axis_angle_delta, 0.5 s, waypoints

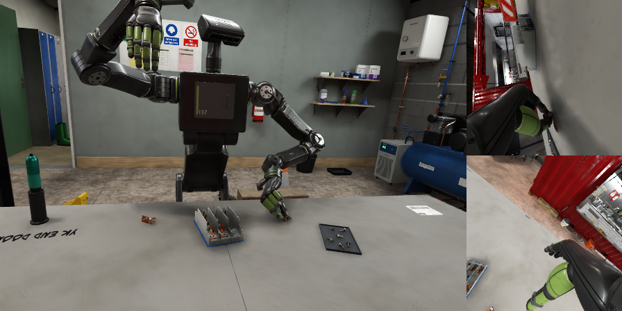R 515 -215 469, 0 0 -100, 100 0 0, 96, tips 15 -12 123, 21 106 124, 4 106 125, -13 107 122, -28 104 102. L 446 193 19, 71 41 -57, -50 87 -1, 0, tips 15 -35 124, 17 -53 126, 6 -45 63, -10 -43 56, -22 -42 51. Base. Camera 1237 -176 441, -94 22 -25, 21 98 6

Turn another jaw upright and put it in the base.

right position: 0.0 0.0 0.0
left position: 0.0 0.0 -0.1; gripper: 0.0; thumb: 0.1 -0.8 -0.2; index: 0.2 0.8 -0.2; middle: 0.0 0.0 0.1; ring: 0.0 0.0 0.0; little: 0.0 0.0 0.0
base: 0.0 0.0 0.0
